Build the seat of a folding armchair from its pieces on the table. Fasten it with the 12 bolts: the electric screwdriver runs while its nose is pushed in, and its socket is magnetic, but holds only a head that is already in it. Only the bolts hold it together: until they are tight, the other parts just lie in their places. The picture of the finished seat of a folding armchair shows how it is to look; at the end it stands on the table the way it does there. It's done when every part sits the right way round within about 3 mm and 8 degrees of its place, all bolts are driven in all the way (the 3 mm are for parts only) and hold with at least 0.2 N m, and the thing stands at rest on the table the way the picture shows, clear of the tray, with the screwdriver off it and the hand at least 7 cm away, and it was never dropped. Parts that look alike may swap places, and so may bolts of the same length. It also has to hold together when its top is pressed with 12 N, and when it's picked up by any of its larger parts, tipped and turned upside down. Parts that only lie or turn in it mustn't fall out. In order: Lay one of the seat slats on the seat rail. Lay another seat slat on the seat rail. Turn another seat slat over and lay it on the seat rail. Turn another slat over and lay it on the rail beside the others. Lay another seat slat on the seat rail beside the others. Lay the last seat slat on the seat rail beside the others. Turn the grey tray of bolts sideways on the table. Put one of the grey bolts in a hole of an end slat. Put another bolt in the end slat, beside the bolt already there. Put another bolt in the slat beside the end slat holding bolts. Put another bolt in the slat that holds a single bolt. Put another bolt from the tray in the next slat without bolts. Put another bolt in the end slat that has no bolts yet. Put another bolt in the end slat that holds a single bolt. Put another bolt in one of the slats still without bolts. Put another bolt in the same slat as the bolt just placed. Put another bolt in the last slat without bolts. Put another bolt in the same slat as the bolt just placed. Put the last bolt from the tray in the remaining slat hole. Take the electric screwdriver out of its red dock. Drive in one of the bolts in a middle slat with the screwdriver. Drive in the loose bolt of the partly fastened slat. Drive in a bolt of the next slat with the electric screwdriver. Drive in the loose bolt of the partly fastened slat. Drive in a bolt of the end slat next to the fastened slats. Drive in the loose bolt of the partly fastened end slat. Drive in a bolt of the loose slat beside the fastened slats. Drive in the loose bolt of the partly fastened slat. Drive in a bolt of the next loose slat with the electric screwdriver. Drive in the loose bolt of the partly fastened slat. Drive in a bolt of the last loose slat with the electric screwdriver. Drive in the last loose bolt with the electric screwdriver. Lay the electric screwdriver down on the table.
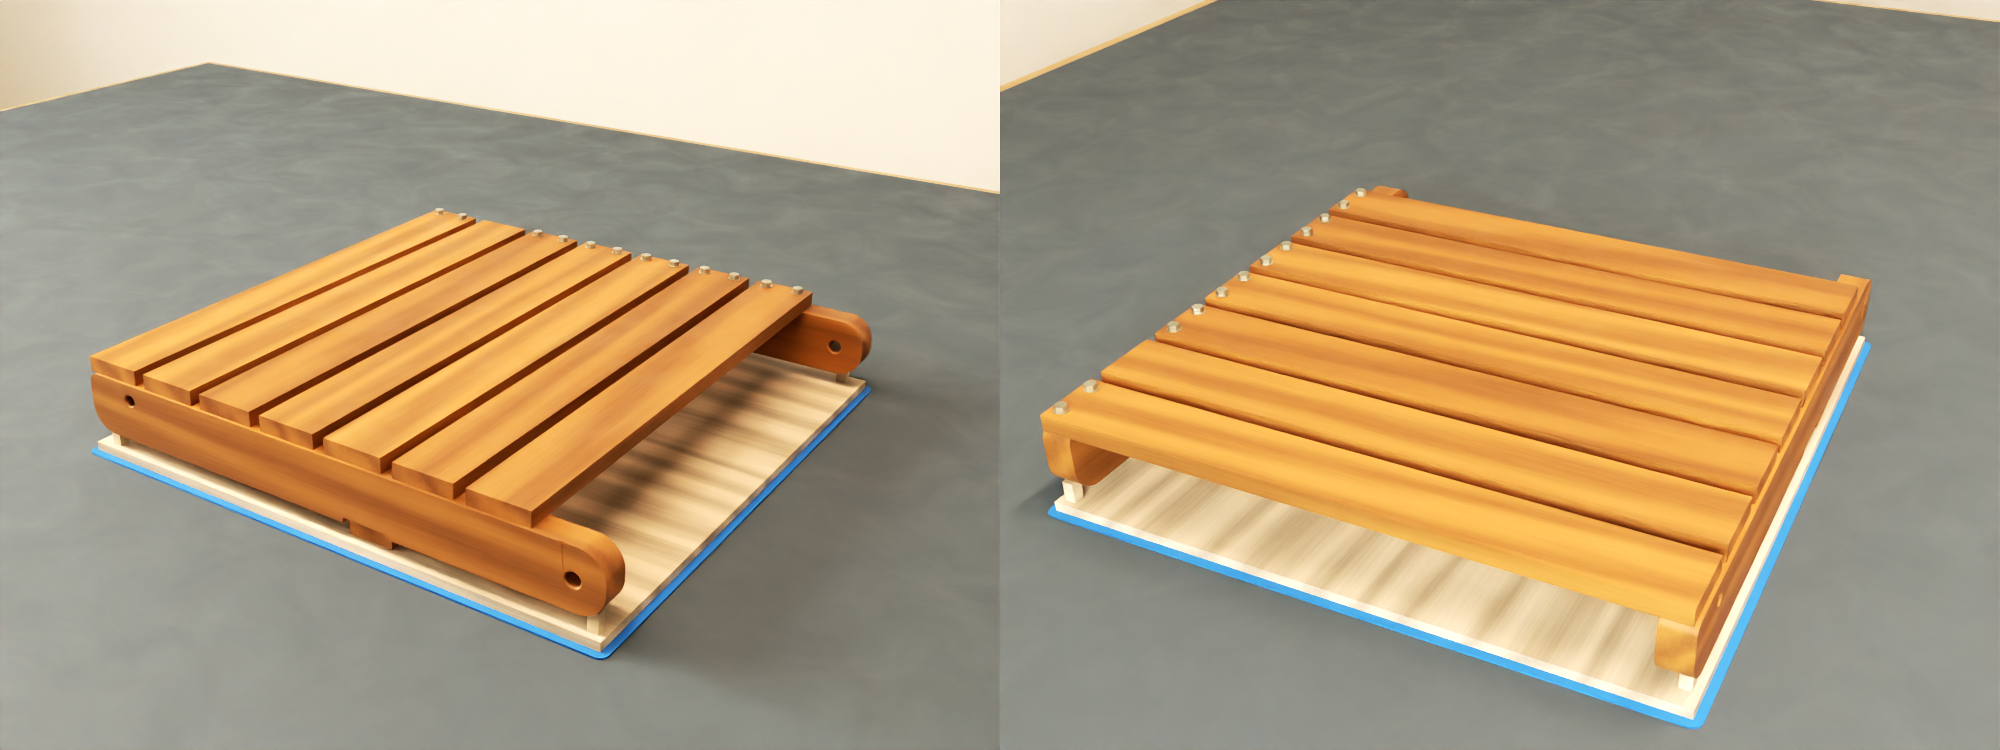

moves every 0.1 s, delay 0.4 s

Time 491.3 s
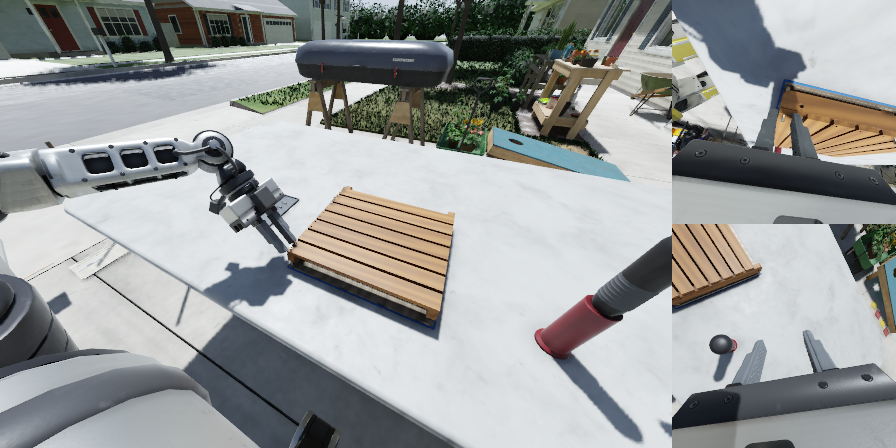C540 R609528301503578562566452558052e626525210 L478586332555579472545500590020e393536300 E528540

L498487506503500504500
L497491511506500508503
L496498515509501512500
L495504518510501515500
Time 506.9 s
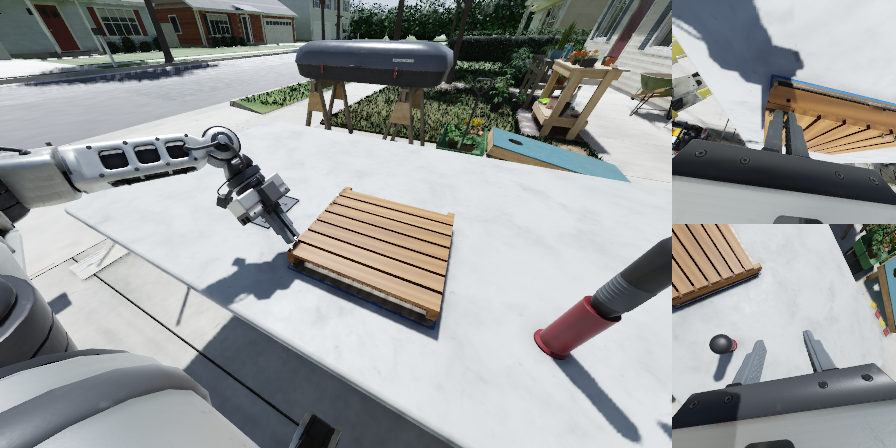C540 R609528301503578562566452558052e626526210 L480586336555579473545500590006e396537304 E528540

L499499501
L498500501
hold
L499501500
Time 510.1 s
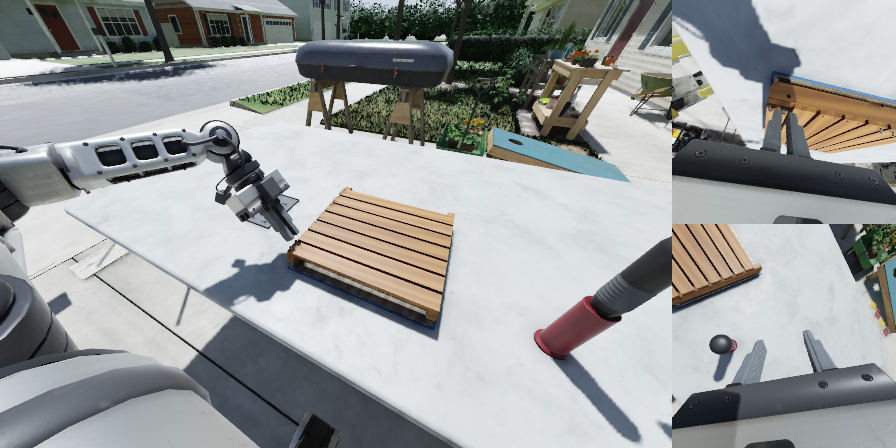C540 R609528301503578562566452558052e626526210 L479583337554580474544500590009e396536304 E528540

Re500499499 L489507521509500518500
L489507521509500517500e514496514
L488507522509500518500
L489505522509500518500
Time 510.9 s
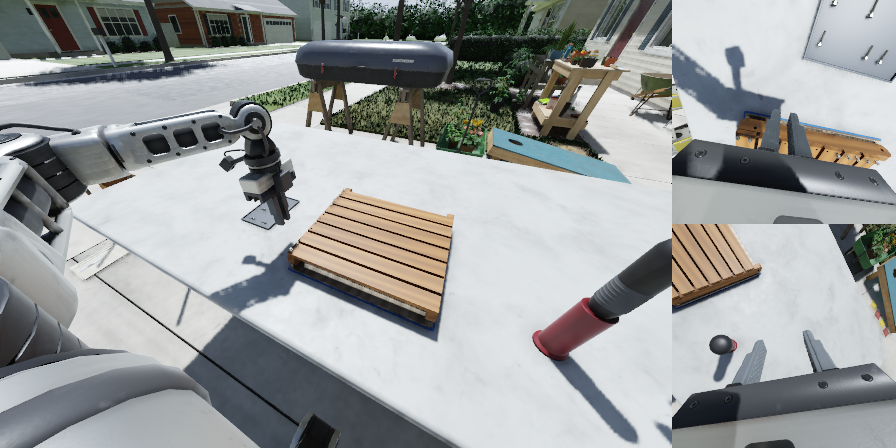C540 R609529301503578562566452558052e626526210 L471587353509599495544500590012e406536314 E528540

Re499503502 L488504522509500518500
L489504521509500518500e519498511
Re499503502 L489504521509500518500
L489502521509500517500e519497509
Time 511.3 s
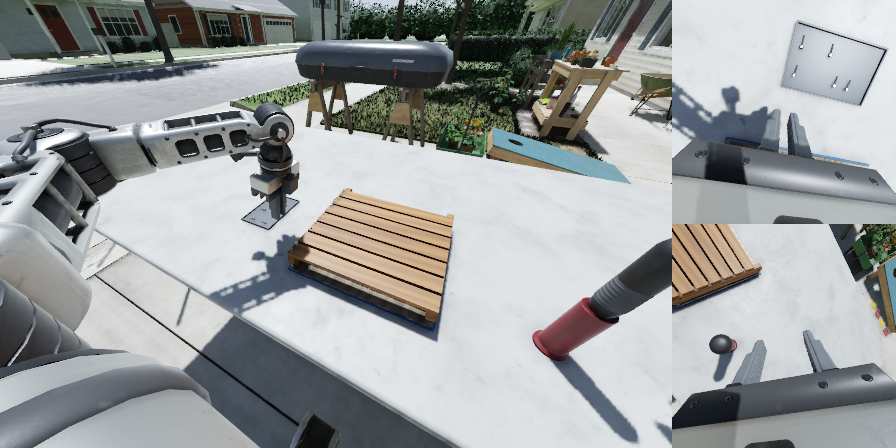C540 R609529301503579562566452558052e626526210 L466589362484598507543501590012e413536319 E528540

Re500503501 L489504520509500517500
L489501521509500517500e519498508
L489506518507500516500
L491511515506500510500
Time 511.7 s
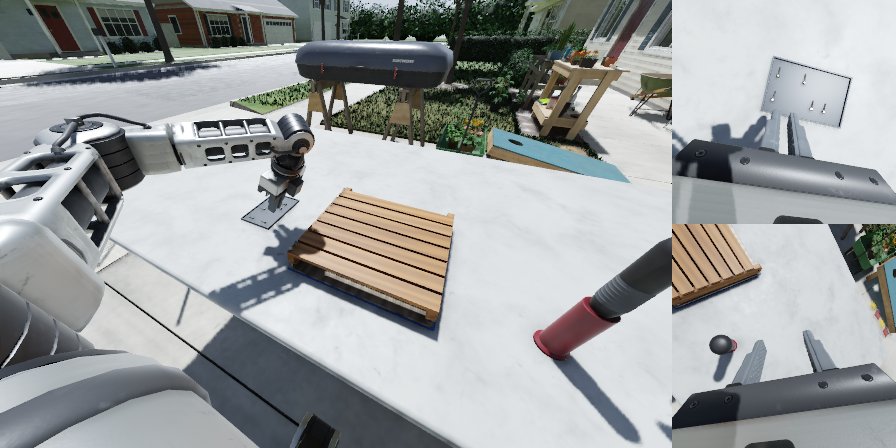C540 R609528301503578562566452558052e626525210 L461589372459589519543500590012e421534324 E528540

L492516508503500506500
L496510504
hold
hold
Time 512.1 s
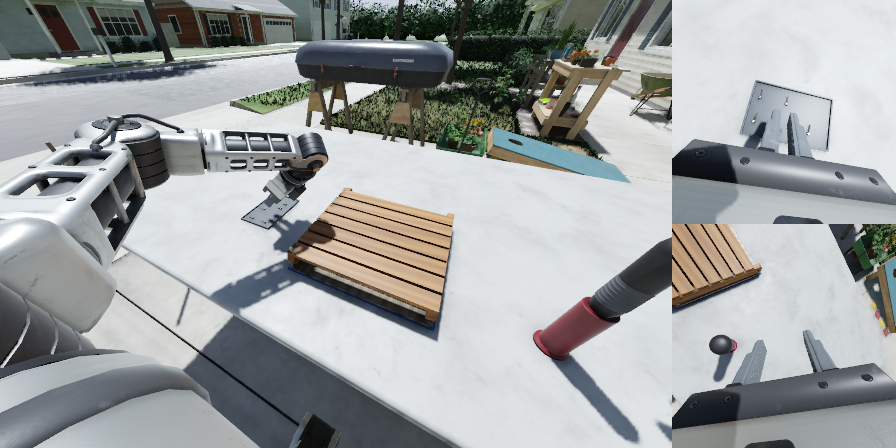C540 R609529301503578562566452558052e626526210 L456592380440574528543500590012e428535327 E528540

hold
hold
hold
hold
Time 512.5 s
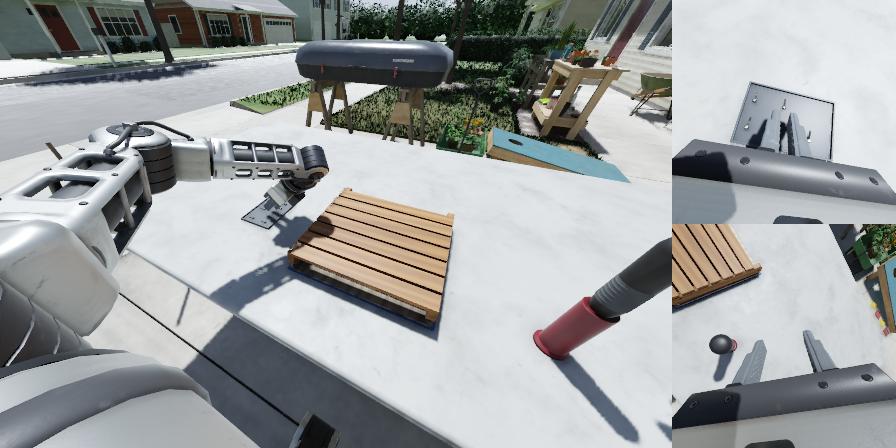C540 R609529301503579562566452558052e626526210 L455596381437572530543500590012e430537328 E528540

hold
hold
hold
hold
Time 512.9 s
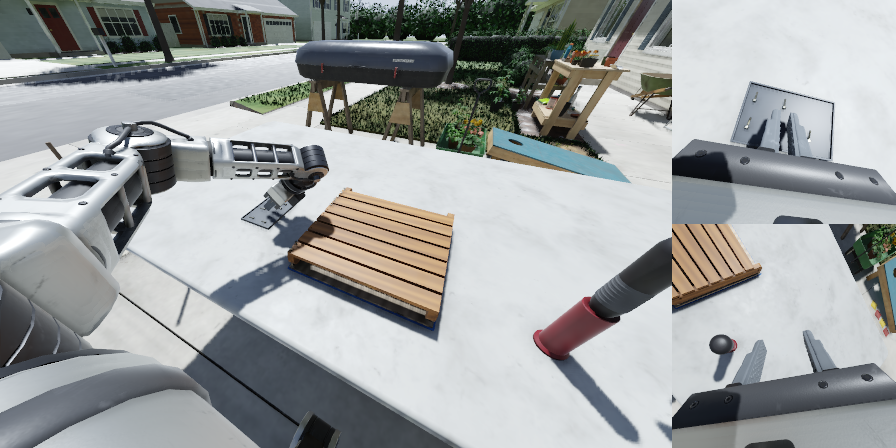C540 R609529301503578562566452558052e626526210 L455596381437572530543500590012e430537328 E528540

hold
hold
hold
hold
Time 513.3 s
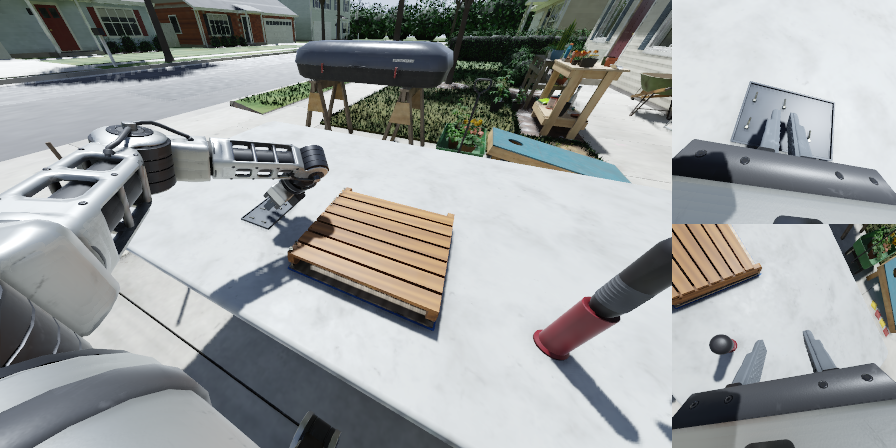C540 R609529301503578562566452558052e626526210 L455595381437572530543500590012e430537328 E528540

hold
hold
hold
hold
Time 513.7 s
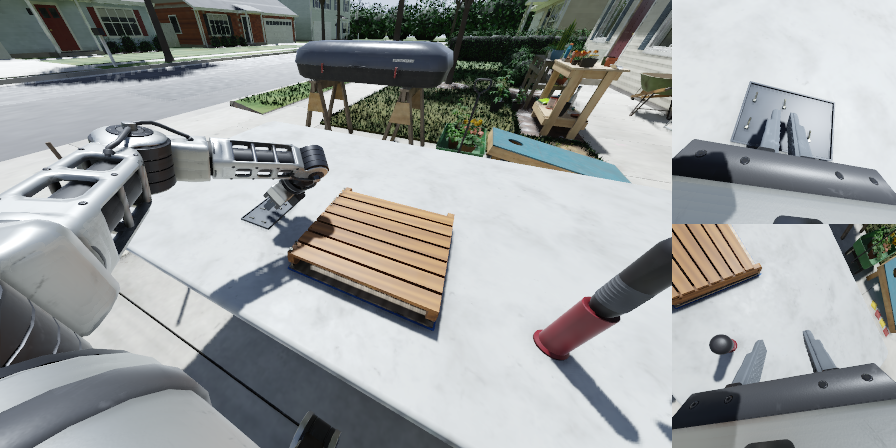C540 R609529301503578562566452558052e626526210 L455595381437572530543500590012e430537328 E528540

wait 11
L499500500
L493502503
L486503507
L484506508
L487507506
L492507503
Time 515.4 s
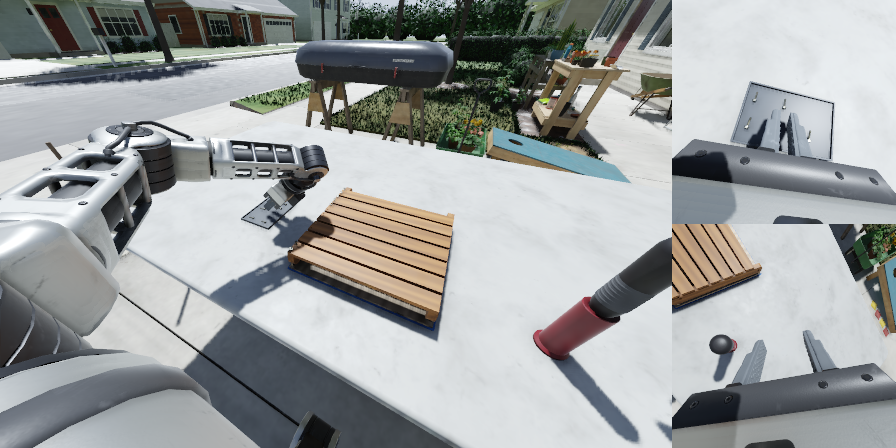C540 R609529301503578562566452558052e626526210 L454596381437572530543500590012e430537328 E528540

L497505501
L500504500
L501503500
hold
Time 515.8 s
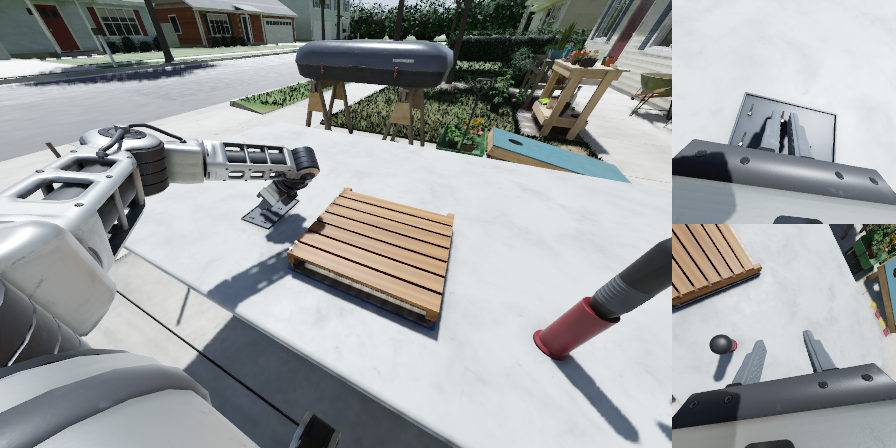C540 R609529301503578562566452558052e626526210 L449598384437572530543500590012e428538327 E528540

hold
L501502500500500500489
hold
hold
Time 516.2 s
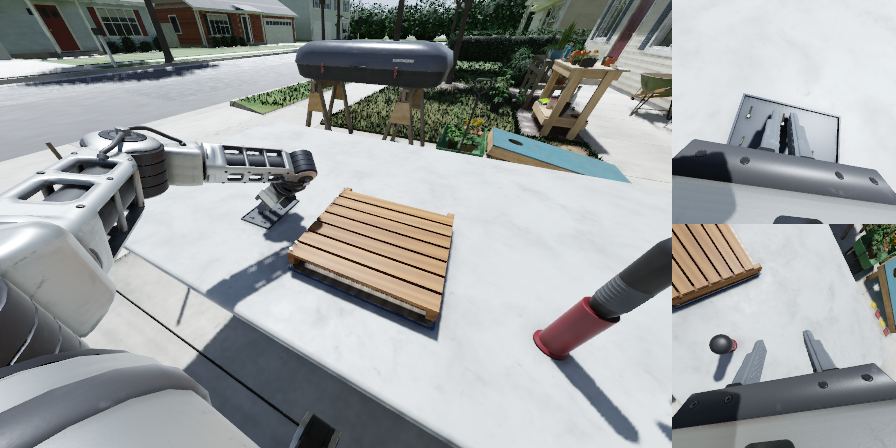C540 R609529301503578562566452558052e626526210 L448599384437572530543500590012e427539327 E528540

hold
hold
hold
hold
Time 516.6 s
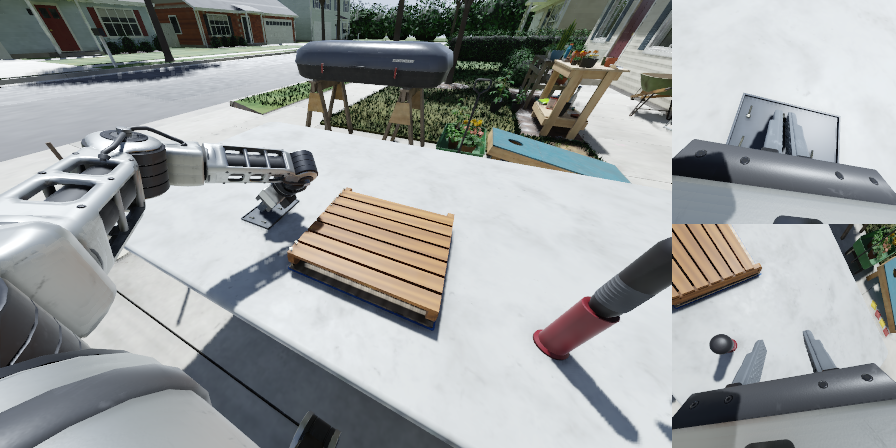C540 R609529301503578562566452558052e626526210 L448599384437572530543500590006e428539327 E528540

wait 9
L501497499
L502487498499501498500
L504480496498500495500
L509484491495500490500
L514492488493500486500
L517496485492500484500
L517496484492500483500
L517495484491500483500
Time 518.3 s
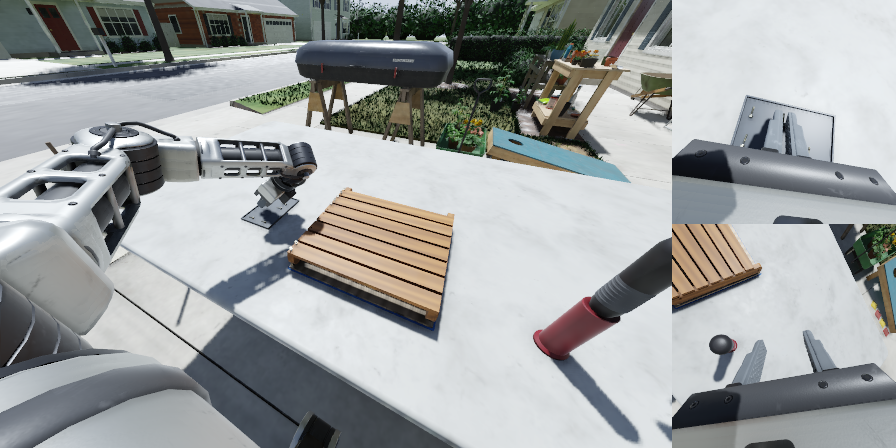C540 R609529301503578562566452558052e626526210 L449595383440574529543500590006e426537326 E528540

L518495485491500483500
L518495484491500483500
L517495483492500483500
L517495484492500483500
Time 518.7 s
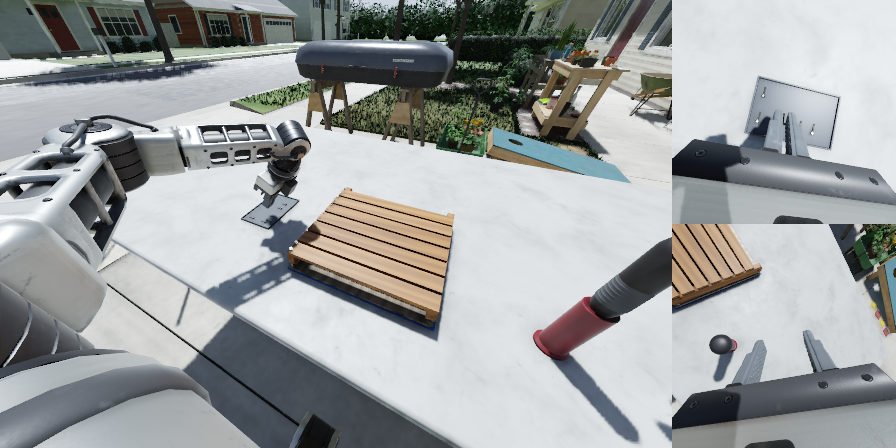C540 R609529301503578562566452558052e626526210 L456592377458588520543500590006e421535324 E528540

L518494484491500483500
L518494484491500483500
L518493484492500483500
L518493484492500483500
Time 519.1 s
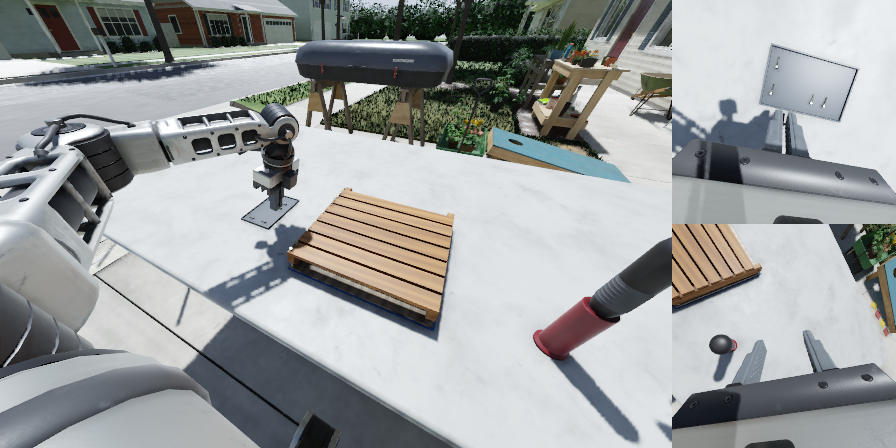C540 R609529301503578562566452558052e626526210 L463589370482598509543500590006e416535321 E528540

L518493484491500483500
L517492484491500483500
L518492484492500482500e491499493
Re500500500 L518492484492500482500
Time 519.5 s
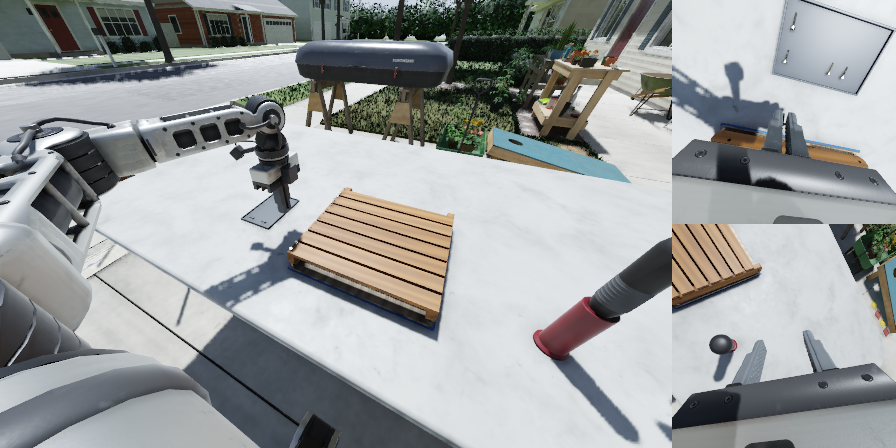C540 R609529301503578562566452558052e626526210 L471587364507600496543500590006e412536319 E528540

L517492484492500483500e492502494
L516493485492501484500
L514496488493501486500
L508509492495500491500
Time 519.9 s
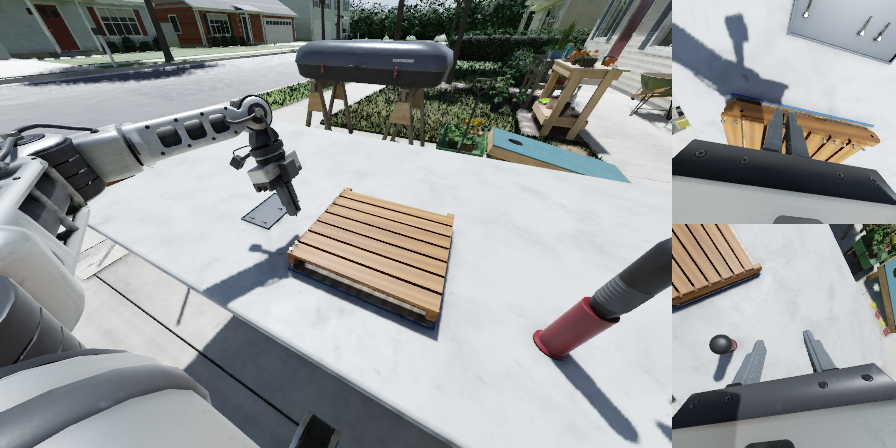C540 R609530301503579562566452558052e626526210 L479584357531594484544500590006e409537316 E528540

L504514496498500496500
hold
L500503500500500500500
L500501500
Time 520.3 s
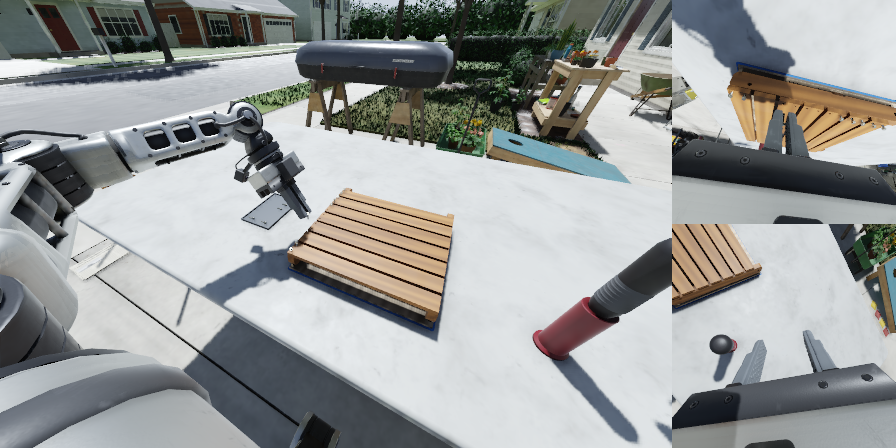C540 R609529301503578562566452558052e626526210 L486581351552581474545500590006e406538314 E528540

hold
hold
hold
hold
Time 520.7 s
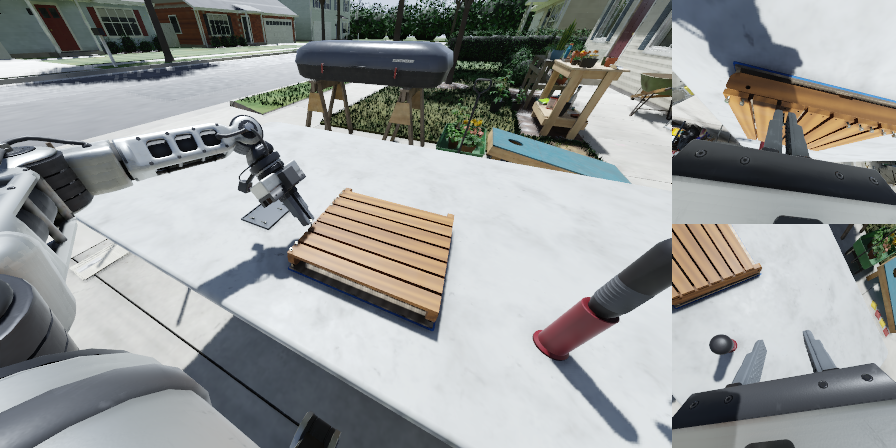C540 R609529301503578562566452558052e626526210 L487585350555579473544500590006e405539314 E528540

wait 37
L500501500
L500502500
L500503500
hold
L500501501
L500501501
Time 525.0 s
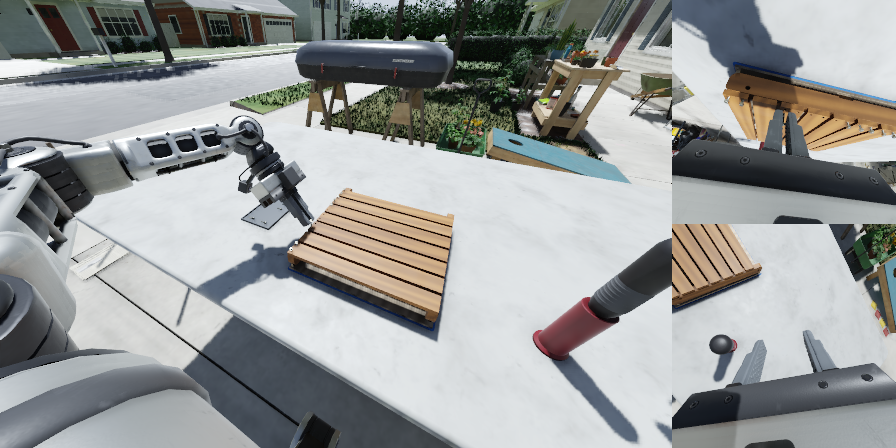C540 R609529301503578562566452558052e626526210 L487585349555579473544500590006e406539314 E528540

L500502500
hold
L500502500
L500503500
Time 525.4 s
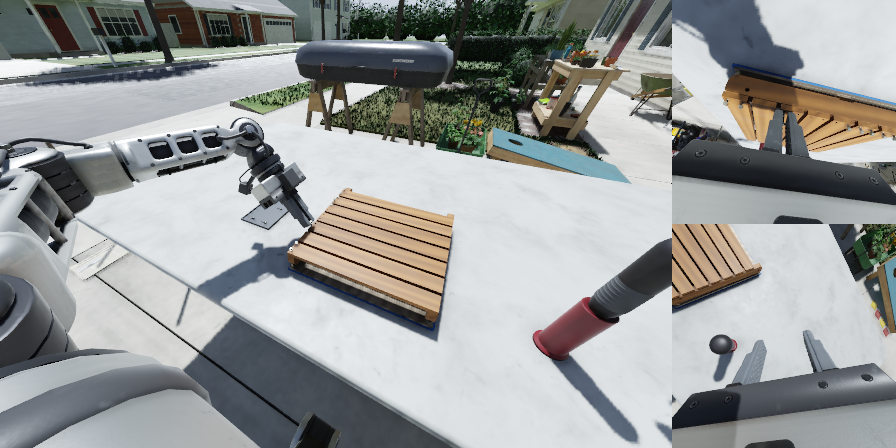C540 R609529301503578562566452558052e626526210 L487586350555579473544500590006e406540314 E528540

L500503500
hold
hold
hold
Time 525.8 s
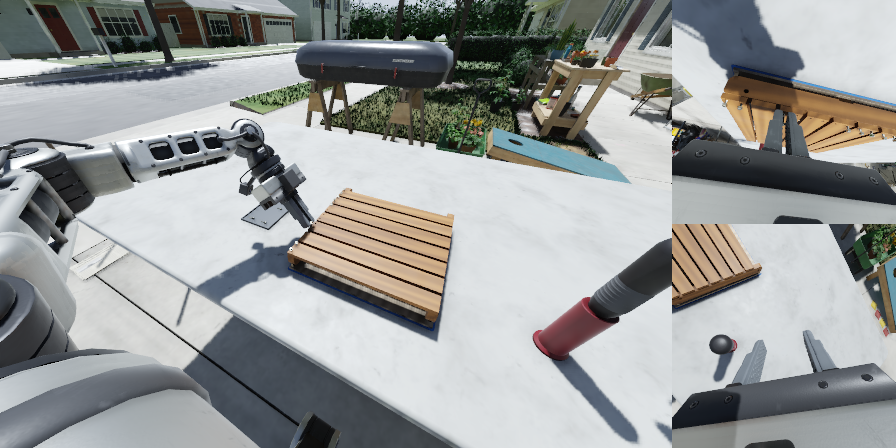C540 R609529301503578562566452558052e626526210 L487586350555579473544500590006e406540314 E528540

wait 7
L500500500500500500514
L500500500500500500503
L500499500
L500494500
L500488501
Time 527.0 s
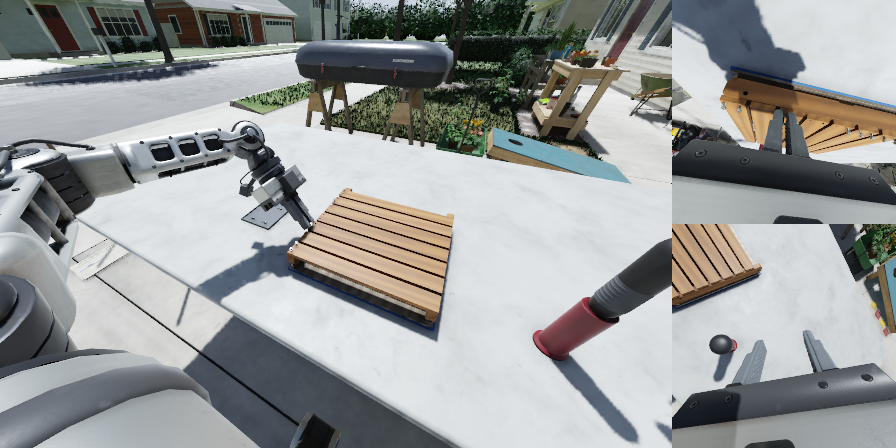C540 R609529301503578562566452558052e626526210 L487587350555579473544500590006e406540314 E528540

L498487504503500504500
L495490507506500509503
L494498511508501513500
L492505513509501515500
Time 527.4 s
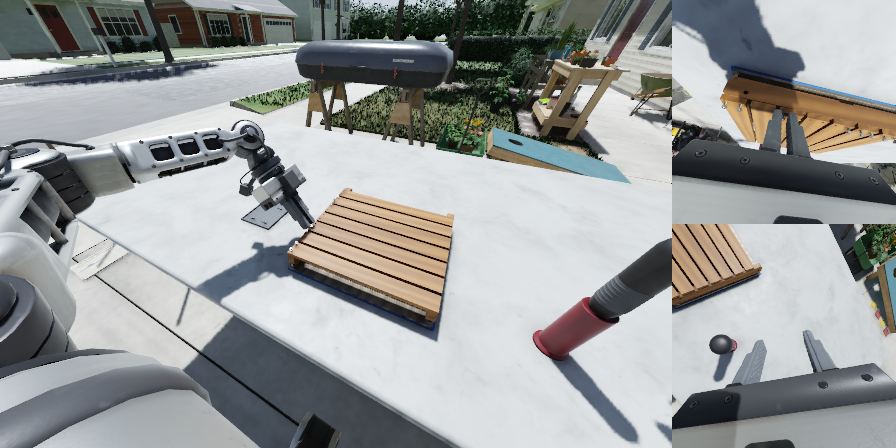C540 R609529301503579562566452558052e626526210 L487586350555579472544500590009e406540314 E528540

L491507514510501516500
L490507514510501517500
L491506515510501517500
L491506515510500517500
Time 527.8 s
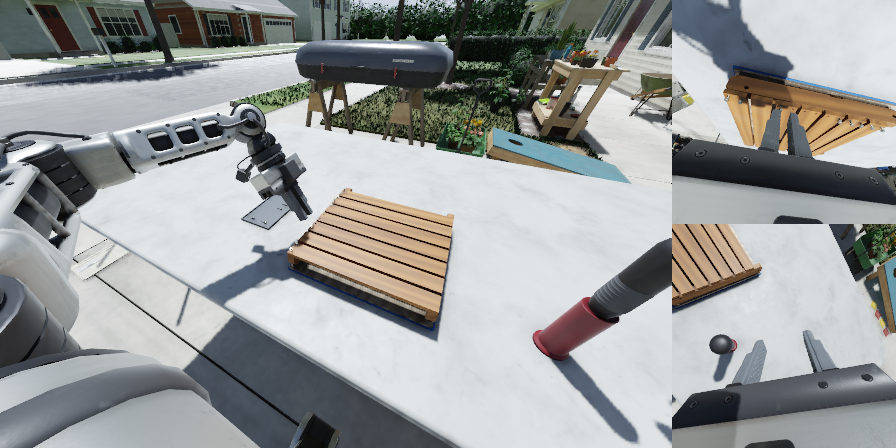C540 R609529301503578562566452558052e626526210 L485582353545586479545499589012e407538315 E528540

L490506515511501517500
L490506515510501517500
L491505515510501517500
L491505515510501517500e515494508
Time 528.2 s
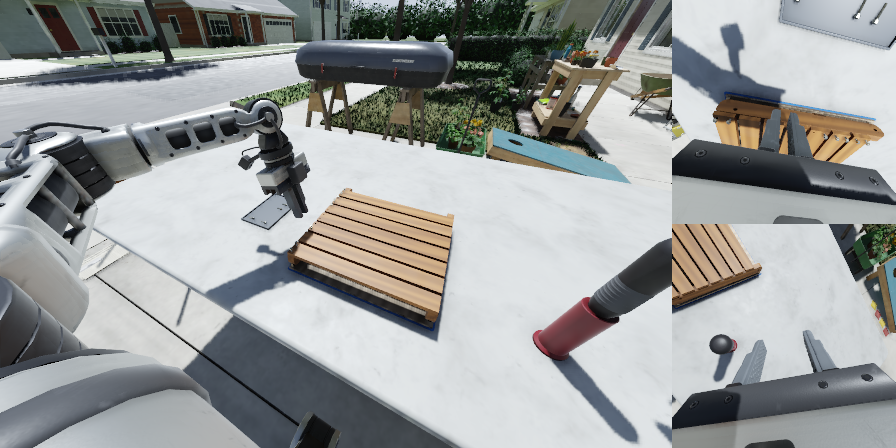C540 R609529301503579562566452558052e626526210 L481585359523597491547497588012e412536319 E528540

Re500501500 L491504515510501517500
L490504514509501517500e516497508
L490505514509501517500
L491502515509501517500
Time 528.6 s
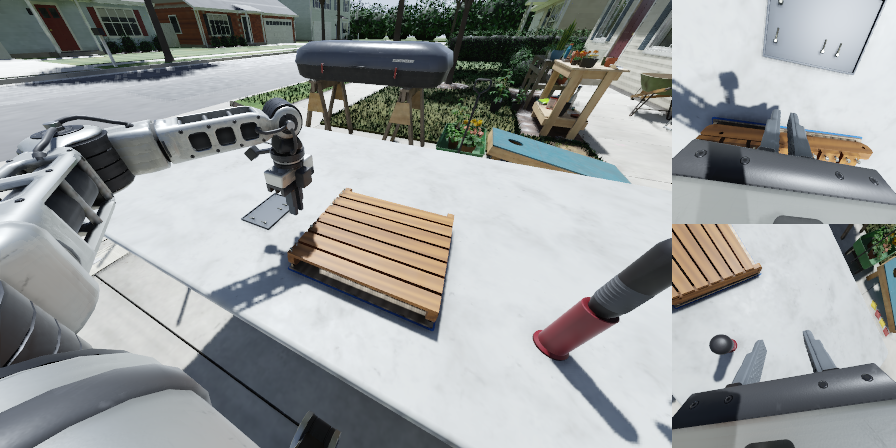C540 R609529301503578562566452558052e626526210 L477588365498600506549496587012e418535322 E528540

L491504514509501517500
L492503515509501518500
L492503514509501518500
L492504514509501516500
